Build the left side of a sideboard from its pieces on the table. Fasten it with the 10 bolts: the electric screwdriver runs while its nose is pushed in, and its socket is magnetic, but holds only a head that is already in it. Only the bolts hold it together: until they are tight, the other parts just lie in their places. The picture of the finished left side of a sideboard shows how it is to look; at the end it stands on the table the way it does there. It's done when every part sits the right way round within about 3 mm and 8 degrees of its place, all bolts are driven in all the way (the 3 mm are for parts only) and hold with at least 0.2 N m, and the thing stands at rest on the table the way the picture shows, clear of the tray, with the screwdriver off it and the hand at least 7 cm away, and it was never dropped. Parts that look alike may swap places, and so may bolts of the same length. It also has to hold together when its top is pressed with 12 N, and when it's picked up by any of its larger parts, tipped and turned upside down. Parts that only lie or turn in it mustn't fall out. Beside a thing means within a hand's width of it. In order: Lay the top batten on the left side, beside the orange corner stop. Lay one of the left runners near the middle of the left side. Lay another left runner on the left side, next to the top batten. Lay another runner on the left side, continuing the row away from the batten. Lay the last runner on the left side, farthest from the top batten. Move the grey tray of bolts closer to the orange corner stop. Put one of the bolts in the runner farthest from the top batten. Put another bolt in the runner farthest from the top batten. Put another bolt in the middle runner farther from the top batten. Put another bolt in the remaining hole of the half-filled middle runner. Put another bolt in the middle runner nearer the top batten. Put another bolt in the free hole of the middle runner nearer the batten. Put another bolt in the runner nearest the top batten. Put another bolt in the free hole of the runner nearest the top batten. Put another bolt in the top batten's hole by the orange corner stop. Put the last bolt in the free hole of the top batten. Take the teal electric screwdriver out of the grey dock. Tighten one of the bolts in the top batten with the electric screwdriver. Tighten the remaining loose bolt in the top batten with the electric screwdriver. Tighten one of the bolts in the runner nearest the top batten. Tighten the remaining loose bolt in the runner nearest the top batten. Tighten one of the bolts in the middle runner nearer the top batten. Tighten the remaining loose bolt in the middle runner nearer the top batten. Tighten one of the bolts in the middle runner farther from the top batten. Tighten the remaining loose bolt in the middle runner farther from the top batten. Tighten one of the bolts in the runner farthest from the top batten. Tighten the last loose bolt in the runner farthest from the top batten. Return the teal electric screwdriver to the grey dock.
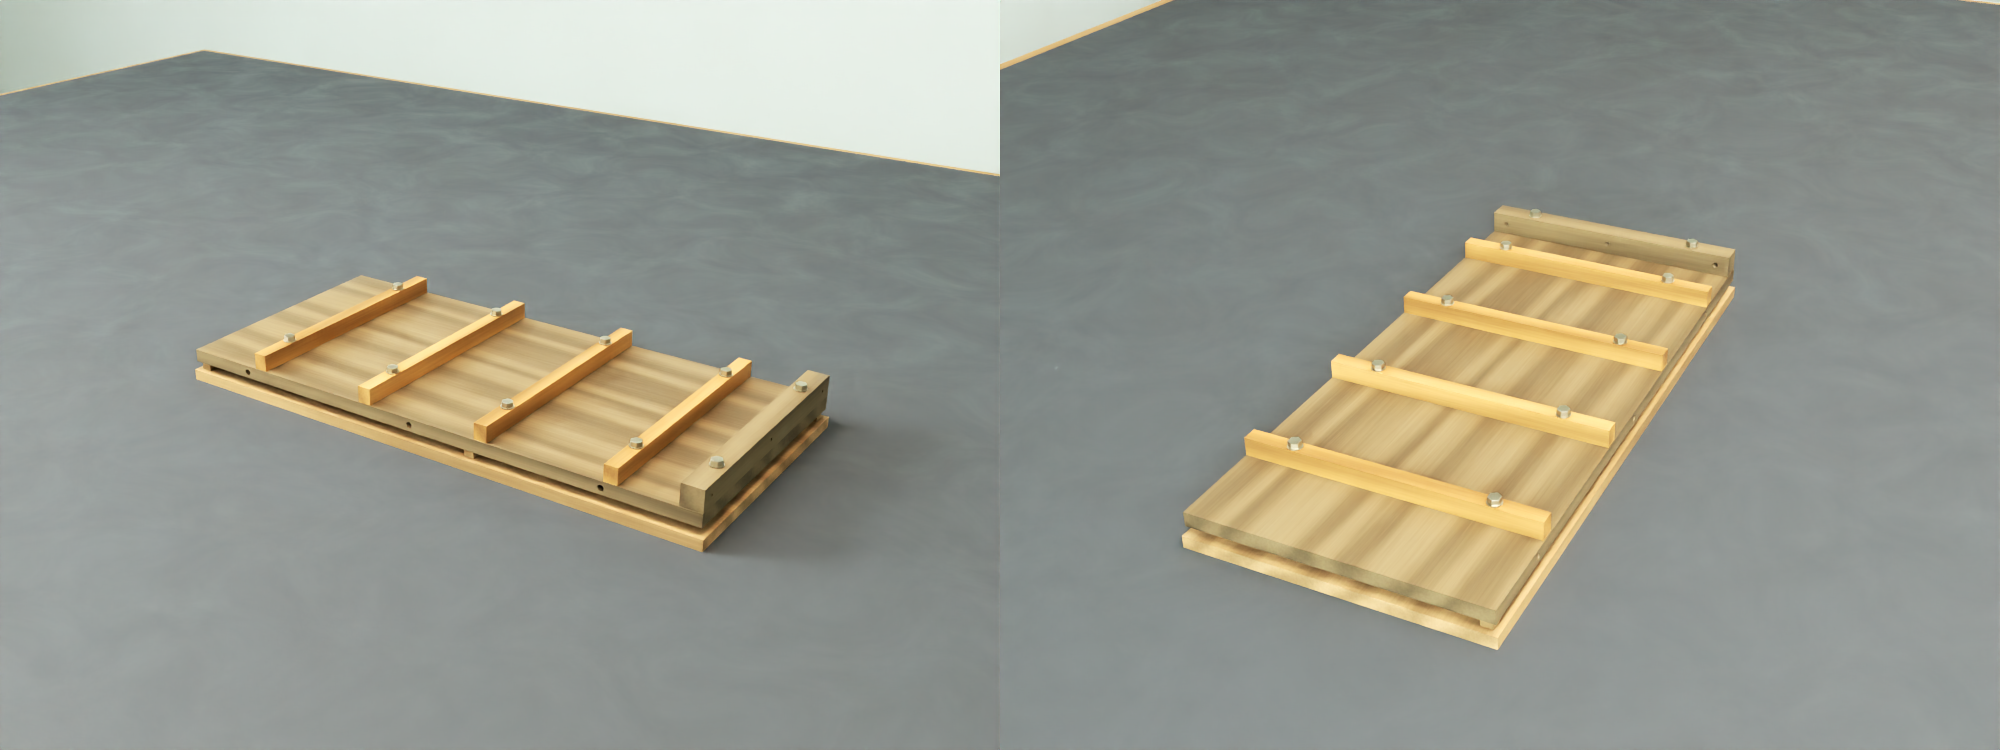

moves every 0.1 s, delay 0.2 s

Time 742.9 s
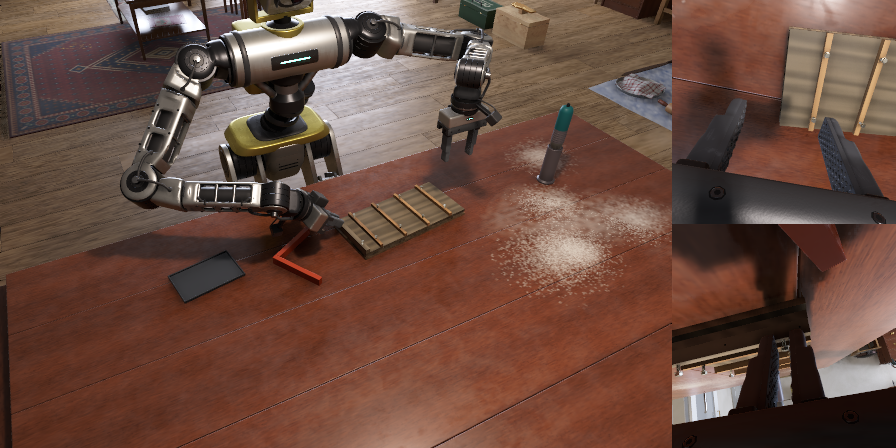C540 R499712503562566542447497584011e393674488 L572684532500600500410500457060e590644600

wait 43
R500497500 L500497500
R500491500e500491500 L500491500e500491500
R500485500e500484500 L500485500e500483500
R500484500e500482501 L500484500e500482501
R500490500 L500490500
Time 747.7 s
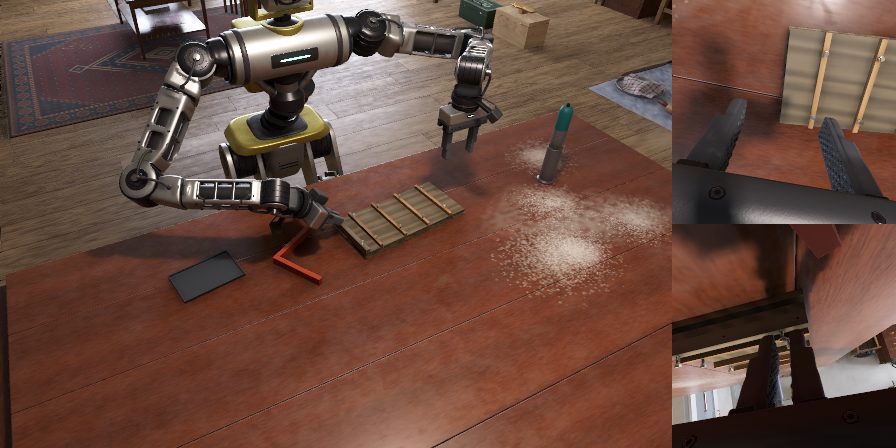C540 R499709503562566542447497584011e393672488 L572681532500600500410500457060e590642600

hold
hold
hold
R500499500
hold
hold
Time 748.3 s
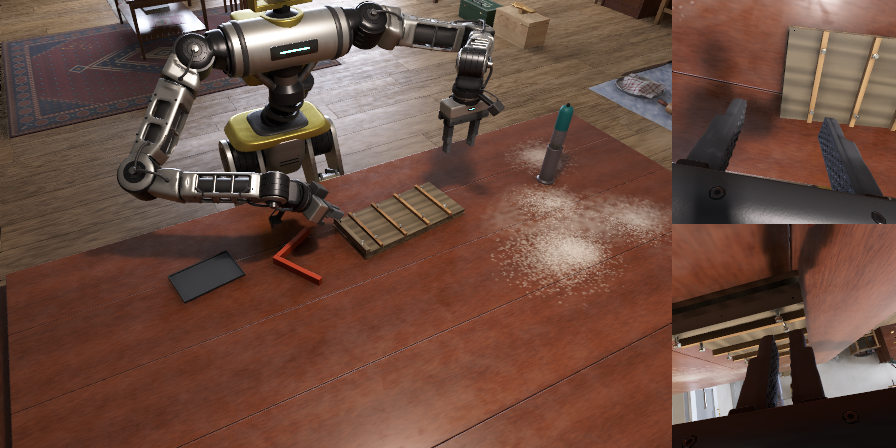C540 R499705503562566542447497584011e393667488 L572678532500600500410501457060e590638600

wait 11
R500497500 L502498501
R501492500 L506496503500501500500
R501486500 L514491507
R500480500 L523487511500502500500
R499478500 L531482515500503500500
R500481500 L536478517500504500500
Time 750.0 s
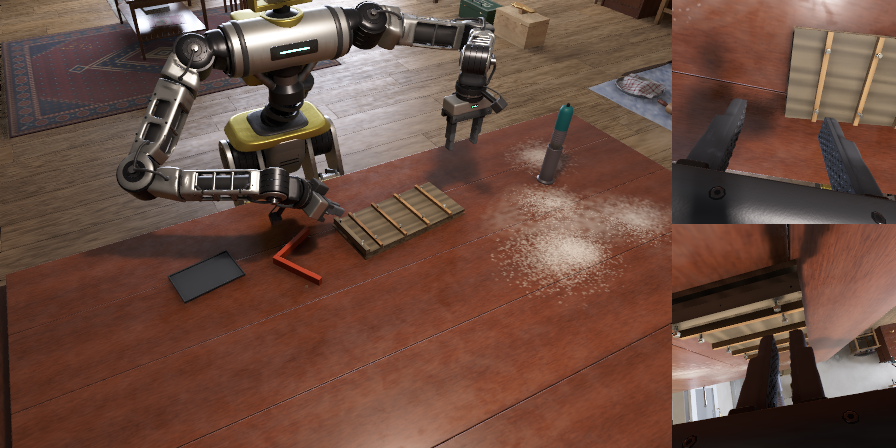C540 R499702503562566542447497584011e393666487 L575676534500600500409500458060e590636602

R500488500 L539477519500505500515
L540477519500505500500
R500499500 L539478518500504500500
L539478517500504500500
L539479518500504500500
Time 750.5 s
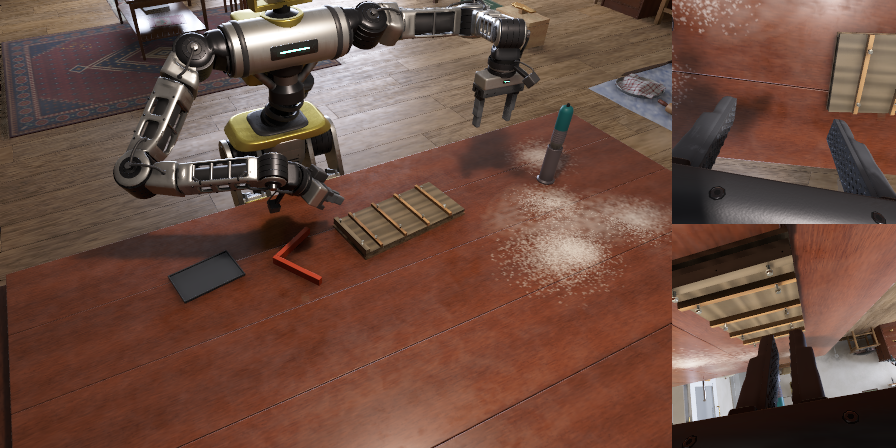C540 R499694503562566542447497584011e393664485 L594664543500600500406500465075e589628612

L540481519500503499500
L541486520501502499500
L542491519
L542496519500501500500e502499495
L543498521
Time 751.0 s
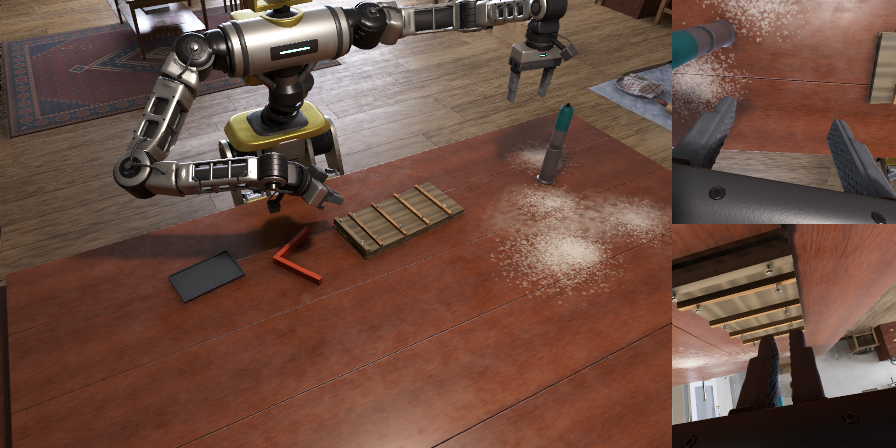C540 R499694503562566542447497584011e393664485 L618653554500600500404500471075e589626613

L540499520
L535500517
L528500513
L519500508
L511500504
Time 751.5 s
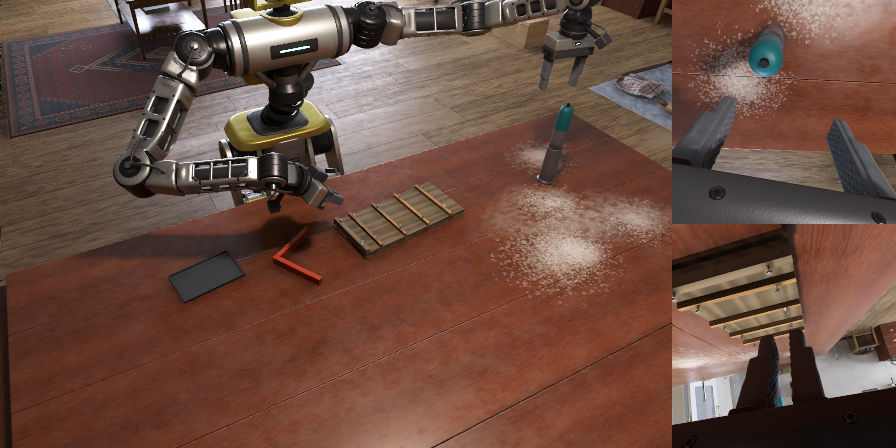C540 R499694503562566542447497584011e393663486 L638652564499600499404499472075e590626608

hold
hold
hold
hold
hold
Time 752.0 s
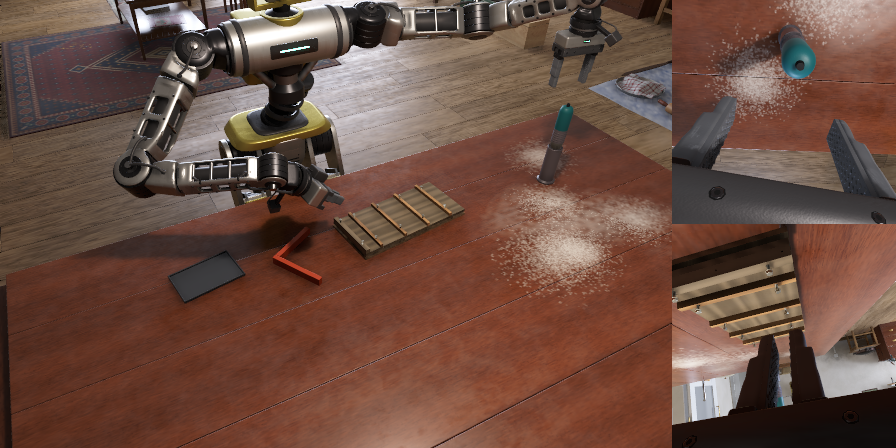C540 R499694503562566542447497584011e393663485 L643652566500600500404499472075e590627605

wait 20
L500503497
L501506493
L502512487
L502517484
L502522484
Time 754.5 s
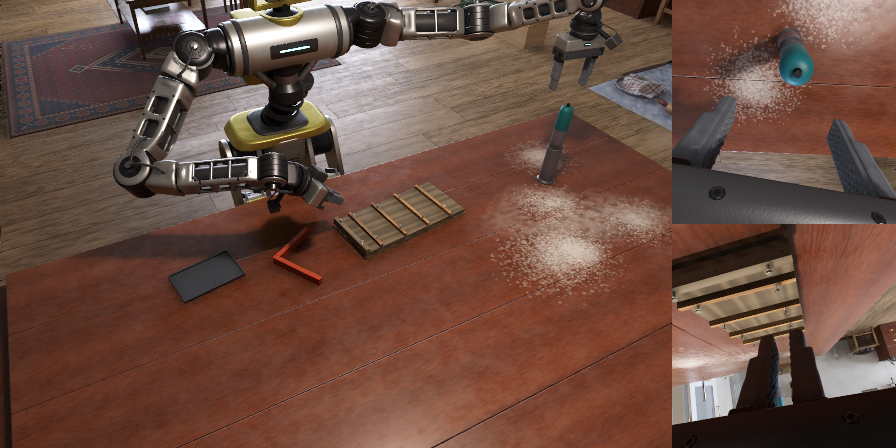C540 R499694503562566542447497584011e393663485 L643654564500600500404500472075e590627604

L502526486500500499477
L502528491
L501529495
L500526498
L500522499
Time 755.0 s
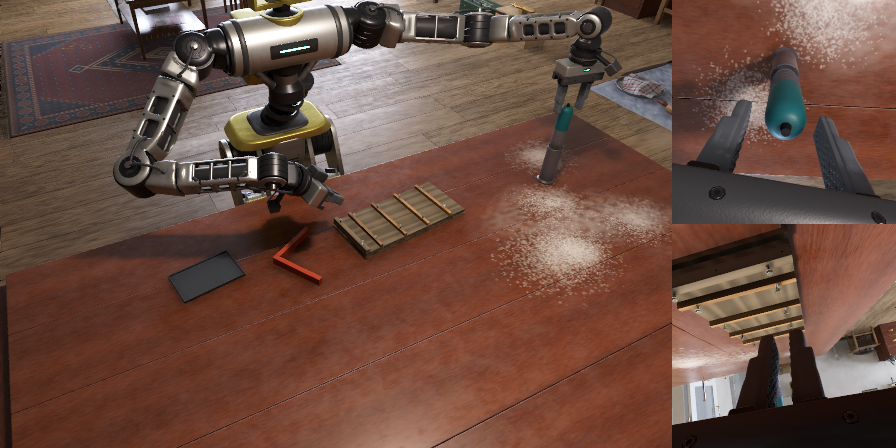C540 R499694503562566542447497584011e393663485 L644669557500600500404500472052e591632602

L500515500
L500509500
L500504500
hold
hold
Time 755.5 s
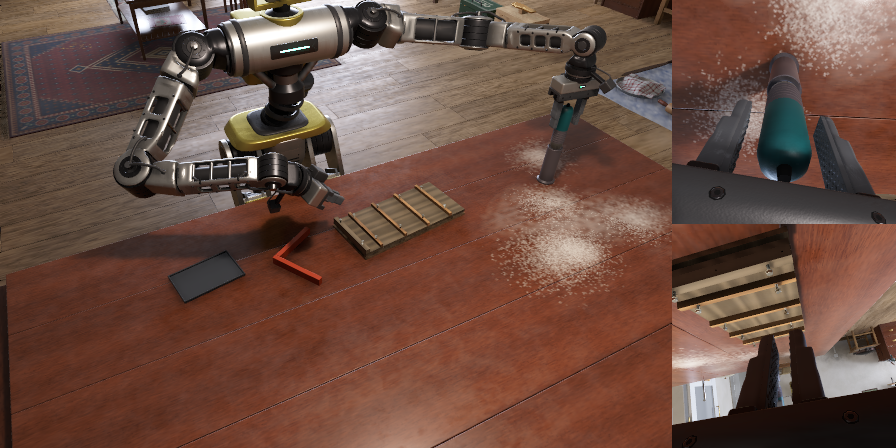C540 R499694503562566542447497584011e393663485 L644677557500600500404500472052e590634603

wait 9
L500503500
L500508500
L499509500
L499505500
L500502500
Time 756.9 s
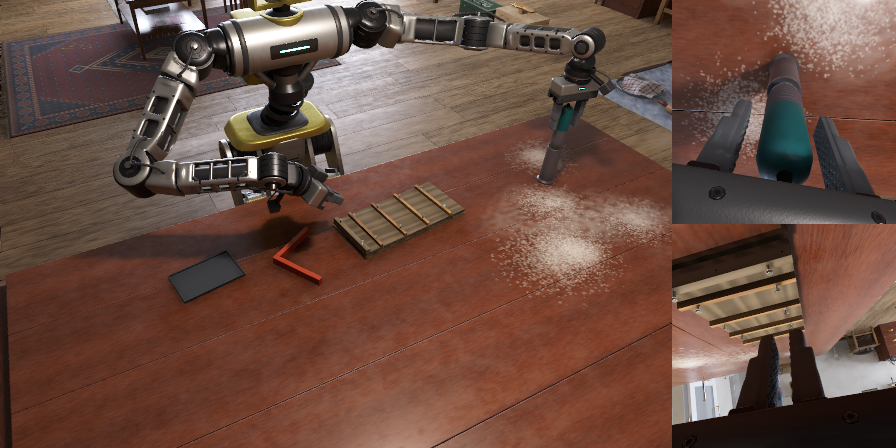C540 R499694503562566542447497584011e393663485 L644678557501600500404500472052e590634603

hold
hold
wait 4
L500500500500500500460
L500500500500500500460
L500500500500500500460
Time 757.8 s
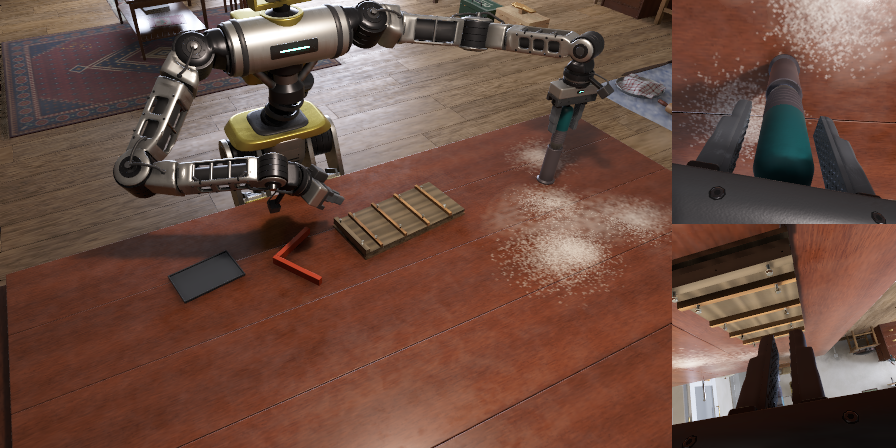C540 R499694503562566542446497584011e393663485 L644680557501600500404500472040e590634603

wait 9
L500499500
L500497500
L500494500
L501487500
L501481500
L500475500
